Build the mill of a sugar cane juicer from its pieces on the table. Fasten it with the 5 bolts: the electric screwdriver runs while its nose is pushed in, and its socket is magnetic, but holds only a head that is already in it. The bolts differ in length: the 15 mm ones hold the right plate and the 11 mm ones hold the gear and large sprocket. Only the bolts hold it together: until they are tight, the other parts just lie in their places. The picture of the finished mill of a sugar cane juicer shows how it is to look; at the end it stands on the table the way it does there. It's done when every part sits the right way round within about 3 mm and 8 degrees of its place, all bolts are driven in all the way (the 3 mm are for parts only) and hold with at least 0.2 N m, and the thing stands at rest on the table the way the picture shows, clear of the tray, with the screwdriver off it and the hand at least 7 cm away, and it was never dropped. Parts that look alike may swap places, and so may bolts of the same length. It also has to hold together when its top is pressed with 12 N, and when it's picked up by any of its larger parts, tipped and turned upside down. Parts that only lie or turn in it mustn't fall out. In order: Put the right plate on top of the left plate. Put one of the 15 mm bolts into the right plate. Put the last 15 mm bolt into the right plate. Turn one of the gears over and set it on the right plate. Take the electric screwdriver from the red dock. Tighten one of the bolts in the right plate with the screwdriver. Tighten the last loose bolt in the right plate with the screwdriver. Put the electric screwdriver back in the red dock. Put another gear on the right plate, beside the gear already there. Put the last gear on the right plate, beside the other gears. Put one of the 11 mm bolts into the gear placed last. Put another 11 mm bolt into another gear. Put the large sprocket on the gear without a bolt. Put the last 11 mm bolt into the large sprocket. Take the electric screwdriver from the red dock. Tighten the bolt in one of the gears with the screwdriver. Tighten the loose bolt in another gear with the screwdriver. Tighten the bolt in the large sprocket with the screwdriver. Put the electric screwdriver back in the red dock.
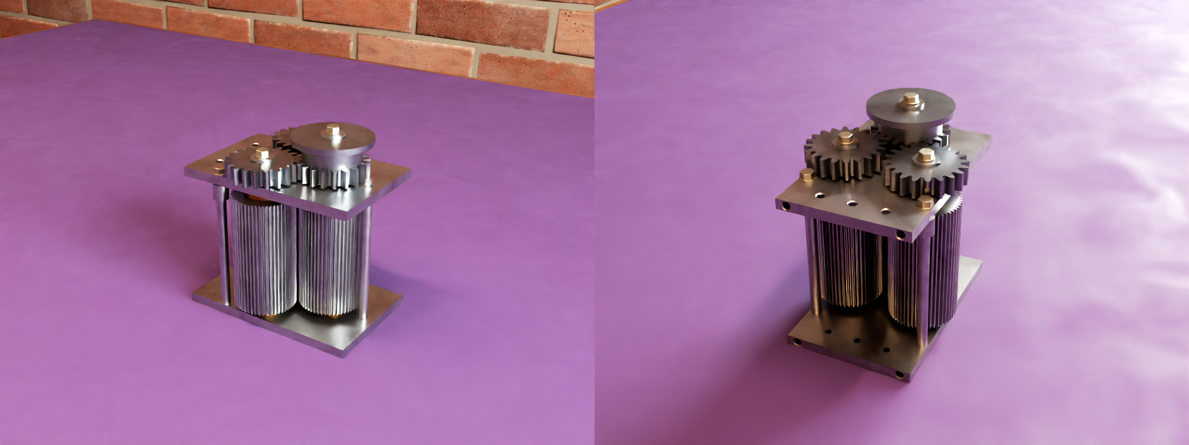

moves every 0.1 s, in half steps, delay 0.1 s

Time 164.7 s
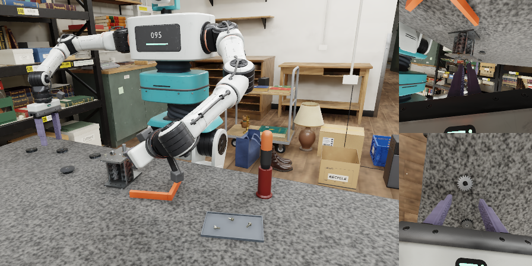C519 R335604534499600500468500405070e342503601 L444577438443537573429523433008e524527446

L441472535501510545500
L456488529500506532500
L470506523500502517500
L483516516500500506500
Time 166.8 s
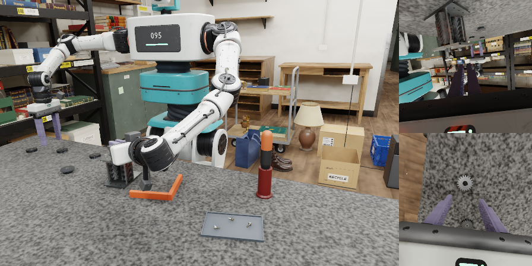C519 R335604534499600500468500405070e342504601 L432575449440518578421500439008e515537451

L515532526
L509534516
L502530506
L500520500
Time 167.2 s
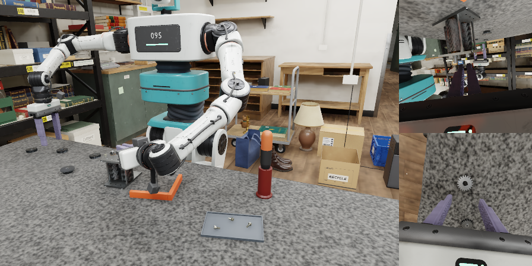C519 R335604534499600500468500405070e342504601 L434581454440518578421501439008e522541452

L500512500
L501506502
L503504501
hold
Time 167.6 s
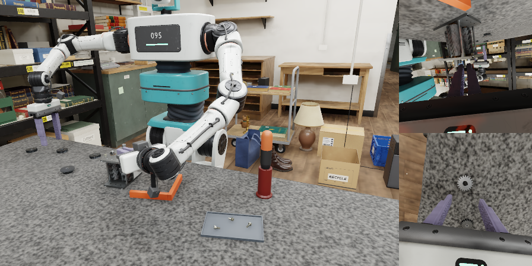C519 R335604534499600500468500405070e342504601 L434584454440518578421501439008e520542453

L500502500
hold
L498502501
L499502498
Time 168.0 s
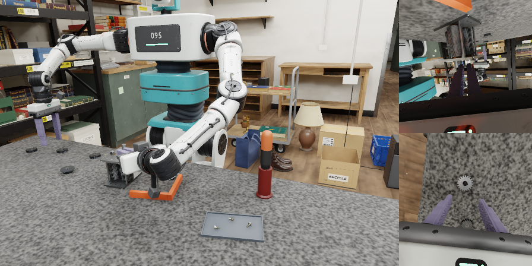C519 R335604534499600500468500405070e342504601 L435584454440518578421501439008e520542453

hold
hold
L502502499
hold
L501502502
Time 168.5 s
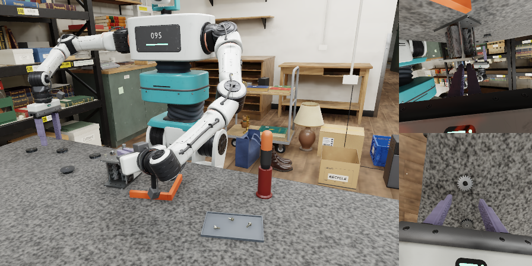C519 R335604534499600500468500405070e342504601 L435584454440518578421501439008e519542453

L499504503
L498504501
hold
hold
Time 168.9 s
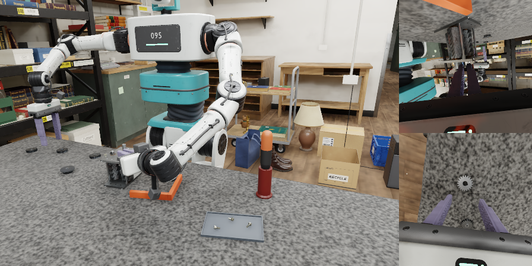C519 R335604534499600500468500405070e342504601 L435585454440518578421501439008e519542453

hold
hold
hold
hold
L500502500
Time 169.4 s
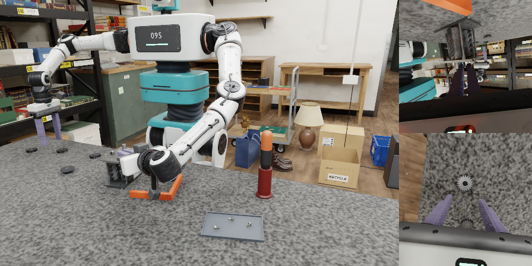C519 R335604534499600500468500405070e342504601 L435585454440518578421501439008e519542453

L500502500500500500515
L500502500500500500504
hold
hold
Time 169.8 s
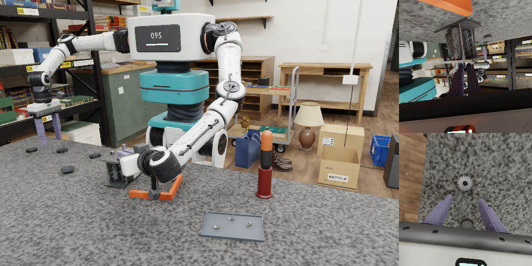C519 R335604534499600500468500405070e342504601 L435585454440518578421501439008e519542453

hold
hold
hold
hold
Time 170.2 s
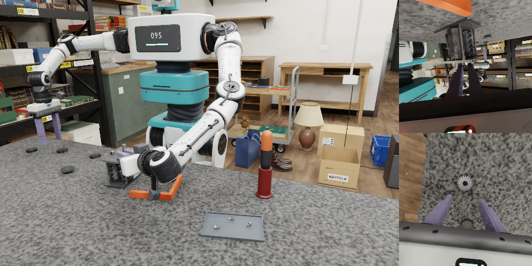C519 R335604534499600500468500405070e342504601 L435586454440518578421501439012e518542454

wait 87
R510506498500502500495 L501492497
R528514495500506500500 L505480491
R541524494500508500490 L516472485497500497503
R545530495500510500500 L528472484491500493500
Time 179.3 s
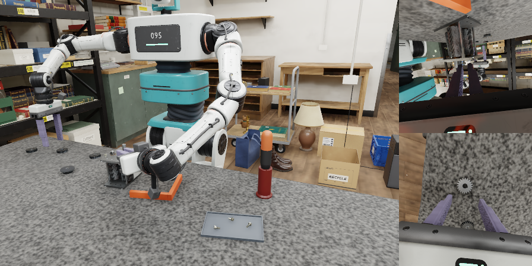C519 R338605533499600501466500406064e342504600 L435584453440518578421501439012e519542453

R535534497 L545478484482500488508
R516534498 L563486481472500479500e586448483
R504526500500502500500 L580490479465500473508
R501512502 L592490478461500468500
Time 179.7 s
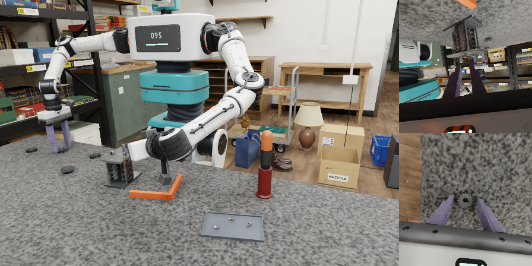C519 R345612532499600501462500407060e341506596 L445579449443535574421500439020e534534450

R500502500498500501471 L599492477458502465507
L602490474456502466500
L601490472456502466508
L602490474458500465500
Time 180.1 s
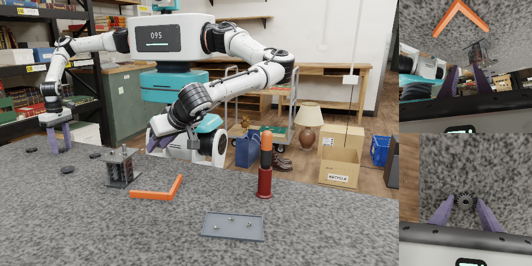C519 R345614532499600500462500408060e341506596 L466577444456569557421500439035e554520450

L601490472458500465507
R500500500 L603488471457502463500e551454525
Re499498498 L603486471458502465507
L598486471459502467500
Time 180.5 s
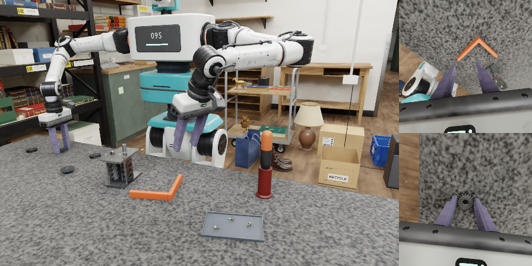C519 R345614532499600500462500408043e341507596 L488575437477593529421500438050e567509456

L585488474465500471503
L563492481476500477500
L539492489486500486500
L516496496493500494500
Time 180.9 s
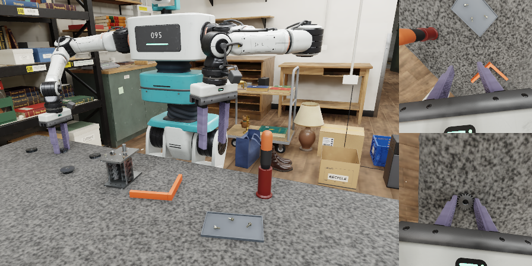C519 R345614532499600500462500408043e341506596 L507572432497600503421500438060e575504462

hold
hold
hold
hold
hold
